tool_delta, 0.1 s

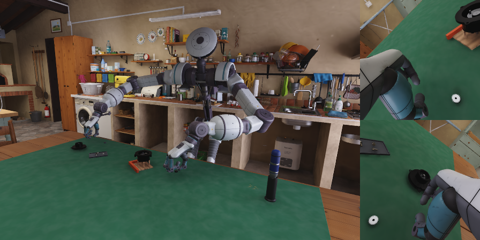R -671 488 1548, 0 100 1, -48 0 -88, 11, tips 24 36 133, 26 81 136, 9 54 93. L -9 492 1008, 0 100 0, 86 0 52, 12, tips 24 -35 133, 26 -80 136, 9 -54 93. Base. Camera 531, 1 21 98, 100 -2 0

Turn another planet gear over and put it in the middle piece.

R500500500t500499500i500500500m499500500 L537522507500500500501t500500500i500500500m500500500 B500500500
